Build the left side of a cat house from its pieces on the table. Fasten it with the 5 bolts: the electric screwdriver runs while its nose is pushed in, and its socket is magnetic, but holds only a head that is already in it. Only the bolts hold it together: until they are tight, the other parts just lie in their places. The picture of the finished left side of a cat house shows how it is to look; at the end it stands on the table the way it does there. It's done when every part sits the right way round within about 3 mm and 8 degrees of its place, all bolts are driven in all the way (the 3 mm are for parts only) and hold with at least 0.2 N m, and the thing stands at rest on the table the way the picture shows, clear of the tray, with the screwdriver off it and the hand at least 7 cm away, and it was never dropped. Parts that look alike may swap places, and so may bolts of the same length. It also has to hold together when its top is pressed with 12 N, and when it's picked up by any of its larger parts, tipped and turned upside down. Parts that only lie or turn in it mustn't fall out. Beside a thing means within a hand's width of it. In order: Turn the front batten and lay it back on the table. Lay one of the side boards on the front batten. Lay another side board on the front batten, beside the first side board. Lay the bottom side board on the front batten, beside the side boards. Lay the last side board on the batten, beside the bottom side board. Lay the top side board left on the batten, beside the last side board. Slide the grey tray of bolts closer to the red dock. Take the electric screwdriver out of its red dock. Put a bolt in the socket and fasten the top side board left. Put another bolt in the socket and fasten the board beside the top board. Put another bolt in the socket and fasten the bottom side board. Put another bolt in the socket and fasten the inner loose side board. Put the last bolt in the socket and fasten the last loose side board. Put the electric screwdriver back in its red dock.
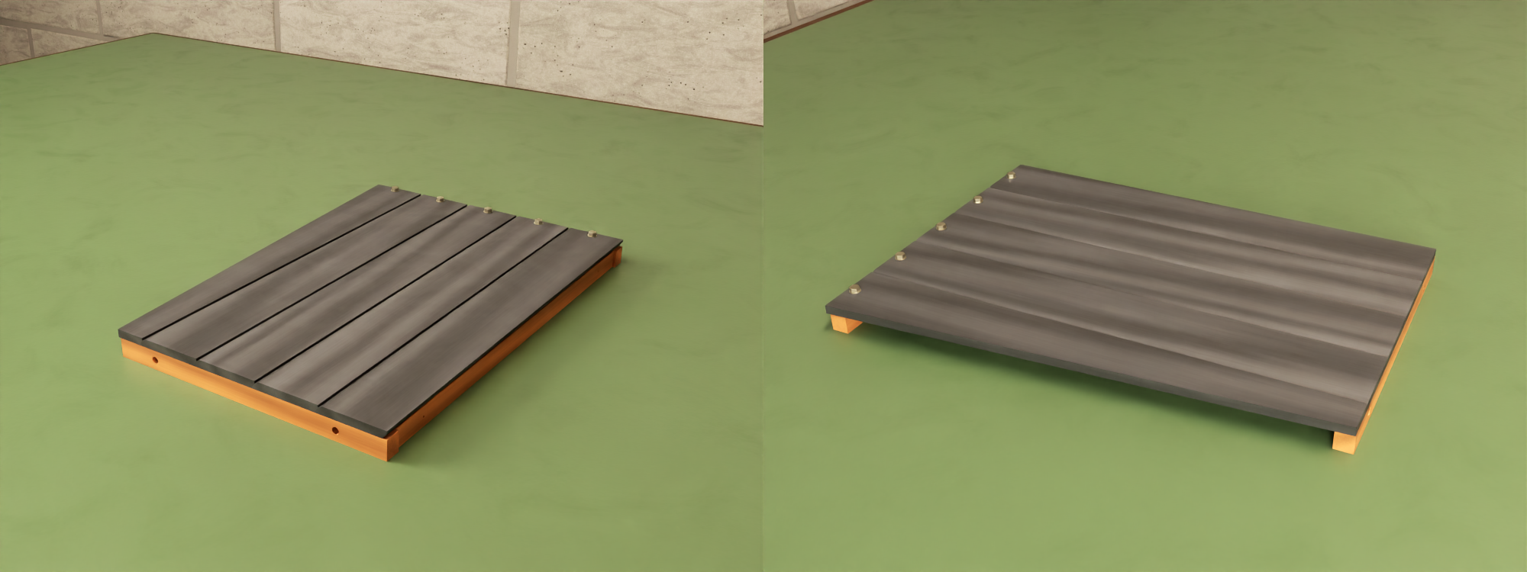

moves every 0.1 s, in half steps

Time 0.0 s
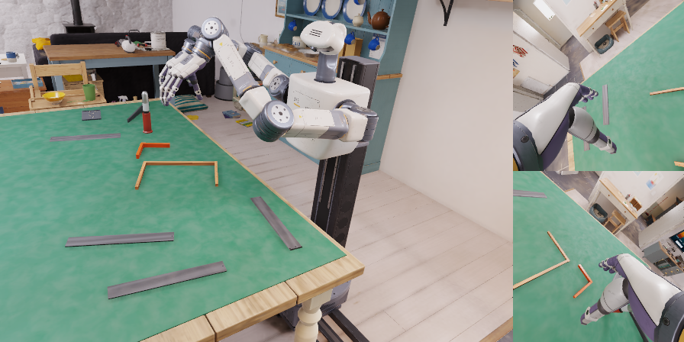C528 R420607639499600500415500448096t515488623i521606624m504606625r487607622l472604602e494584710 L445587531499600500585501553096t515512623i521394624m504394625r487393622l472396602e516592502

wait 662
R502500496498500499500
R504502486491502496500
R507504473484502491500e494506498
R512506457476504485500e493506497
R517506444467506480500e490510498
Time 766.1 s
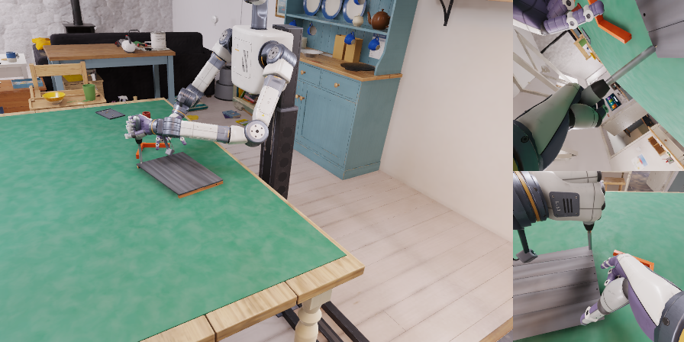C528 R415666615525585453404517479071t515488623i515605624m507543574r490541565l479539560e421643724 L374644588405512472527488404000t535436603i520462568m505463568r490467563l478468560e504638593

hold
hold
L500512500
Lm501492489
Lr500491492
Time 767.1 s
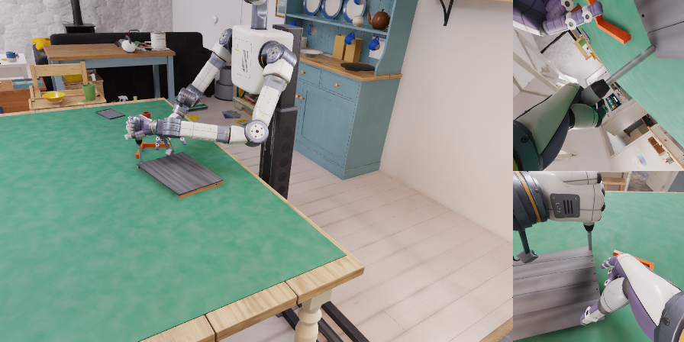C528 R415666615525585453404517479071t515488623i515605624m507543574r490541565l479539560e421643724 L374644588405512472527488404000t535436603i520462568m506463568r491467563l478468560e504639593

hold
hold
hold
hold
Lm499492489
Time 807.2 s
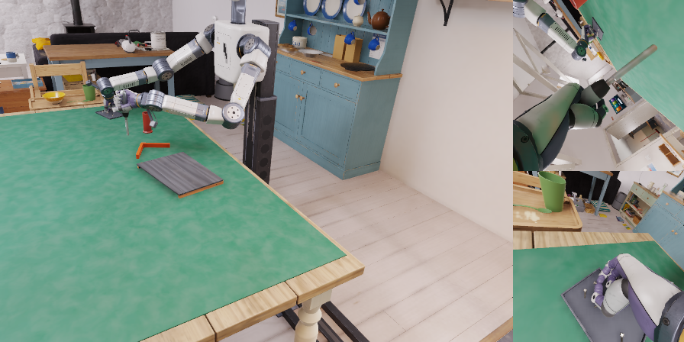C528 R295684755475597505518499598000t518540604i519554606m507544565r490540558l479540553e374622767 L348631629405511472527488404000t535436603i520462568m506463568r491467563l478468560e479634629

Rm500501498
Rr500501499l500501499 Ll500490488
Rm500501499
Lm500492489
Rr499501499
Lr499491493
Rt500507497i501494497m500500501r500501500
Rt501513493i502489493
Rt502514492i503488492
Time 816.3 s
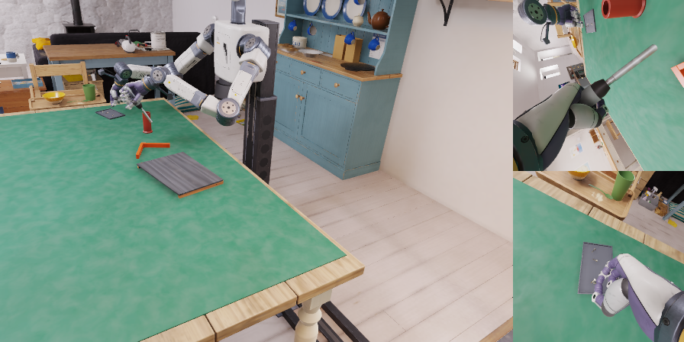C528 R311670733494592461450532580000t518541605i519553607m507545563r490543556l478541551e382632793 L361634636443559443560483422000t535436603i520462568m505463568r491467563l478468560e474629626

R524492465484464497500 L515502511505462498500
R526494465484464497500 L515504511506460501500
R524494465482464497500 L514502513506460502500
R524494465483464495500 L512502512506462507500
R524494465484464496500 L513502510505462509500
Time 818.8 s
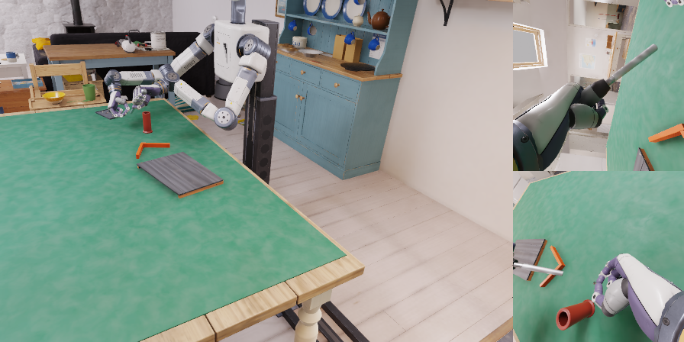C528 R346661685580552470443548433000t518541605i519553607m507545563r490543556l478541551e380631774 L374637642488561422591539516000t535436603i520462568m505463568r491467563l478468559e472646651

R526494459484464497500
R524494458484466497500 Lm500492490
R523494462486468498500
R521494466487472499500
R517494475490478498500
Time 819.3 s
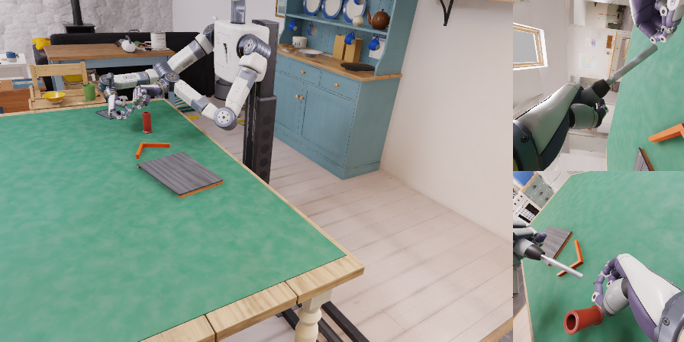C528 R353659676588547489469538413000t518541605i519553607m507545563r490543556l478541551e378624759 L374637642488561421591539516000t535436603i520462568m506463568r491467563l478468559e472646651

R512496483494484498500
R506498492498492499500
hold
Rt502514491
hold
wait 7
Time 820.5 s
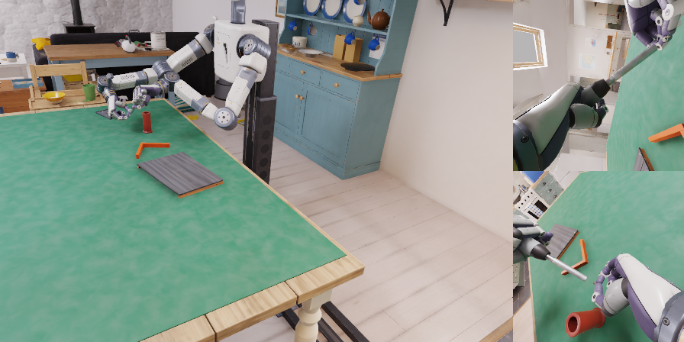C528 R354659674588546493473537411000t518541605i519553607m507545563r490543556l478541551e377621754 L374637642488561422591539516000t535436603i520462568m506463568r491467563l478468559e472646651

B500505500
Lm500492489 B500516500
B500531500
B500545500
B500554500
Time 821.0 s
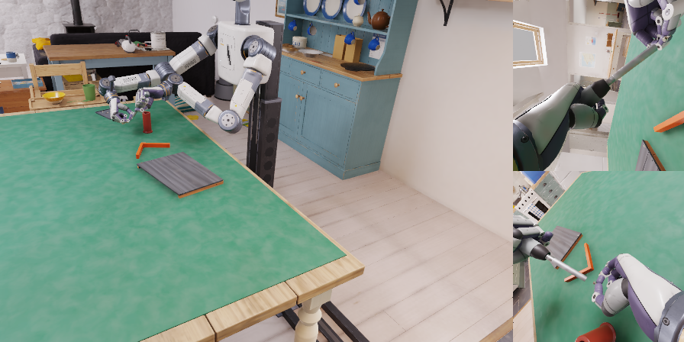C528 R361659662588546493473537411000t518541605i519553607m507545563r490543556l478541551e383621744 L381637630488561421591539516000t535436603i520462568m506463568r491467563l478468559e477646641

B500560500
B500561500
B500557499
B500549499
R498500504498500499500 B500540500
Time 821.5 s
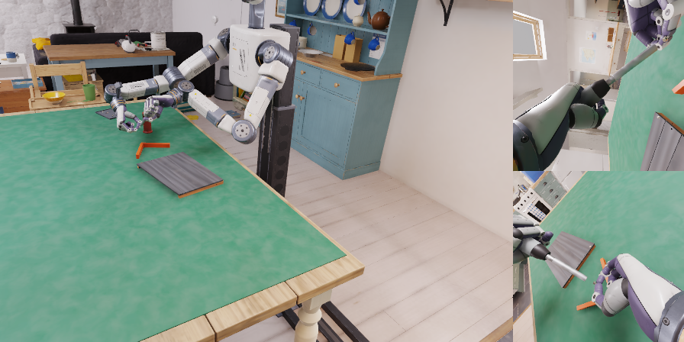C528 R376659638588547493473537411000t518541605i519553607m507545563r490543556l478541551e400621718 L396637606488561422591539516000t535436603i520462568m506463568r491467563l478468559e494646615

B500526500
B500511500
hold
hold
hold
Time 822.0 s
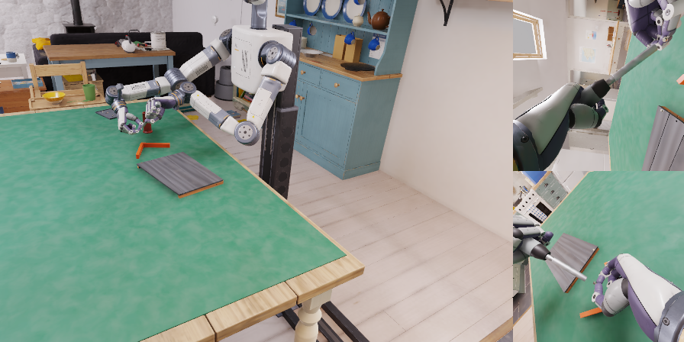C528 R379659633588546493474537411000t518541605i519553607m507545563r490543556l478541551e403621712 L399637601488561422591539516000t535436603i520462568m506463568r491467563l478468559e497646609

hold
hold
hold
hold
Lm499492489
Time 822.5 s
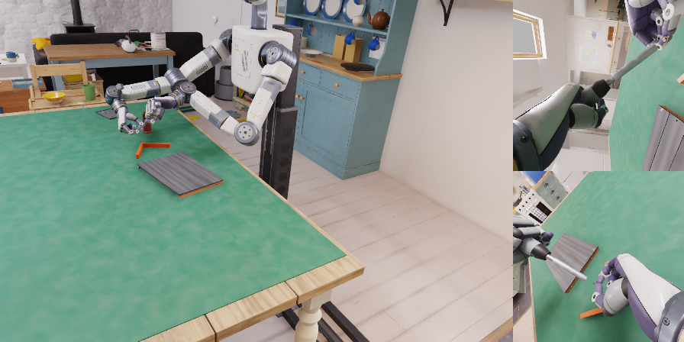C528 R380659633588546493473537411000t518541605i519553607m507545563r490543556l478541551e403621712 L399637601488561422591539516000t535436603i520462568m506463568r491467563l478468559e497646609

hold
hold
hold
Lm500492489
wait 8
Lm500492489
hold
hold
hold
hold
Lr498491493
hold
hold
Lr499491493
hold
hold
hold
hold
hold
hold
hold
Lr499491493
hold
hold
hold
hold
Li500492487
hold
hold
Li501492487
hold
hold
hold
hold
hold
hold
hold
R503496499 Lm501492489r500491493
R507492499
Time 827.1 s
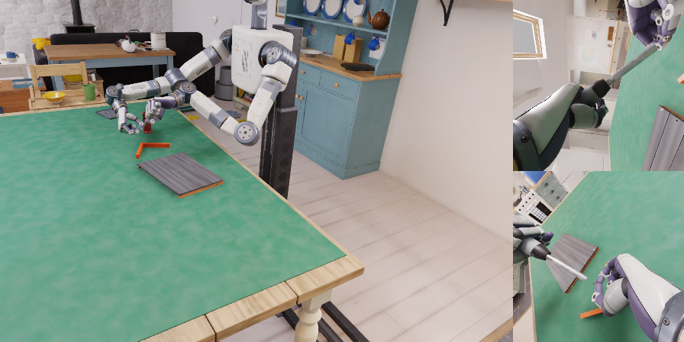C528 R380659633588546493473537411000t518541605i519553607m507545563r490543556l478541551e403621712 L399637601488561422591539516000t535436603i520462568m506463568r491467563l478468559e497646609

R510490498
R509492495 Lm500492489r499491493
R507492494
R505492493
R504492495
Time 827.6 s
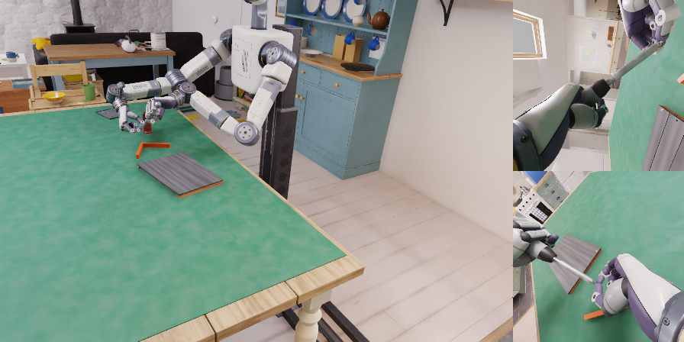C528 R381657632588546493473537411000t518541605i519553607m507545563r490543556l478541551e404622713 L399637601488561422591539516000t535436603i520462568m506463568r491467563l478468559e497646609

R504494495
R506494496
R505494498 Lm499492489
R503492497 Lr498491493
R504490495
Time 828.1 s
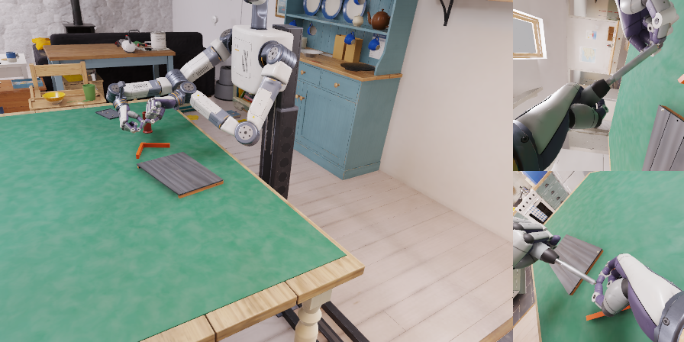C528 R382655631588546493473537411000t518541605i519553607m507545563r490543556l478541551e404623713 L399637600488561422591539516000t535436603i520462568m505463568r491467563l478468559e497646609

R507490494
R507488494
R507488494i503486490 Lm500492489
R507488494 Li502492488
hold
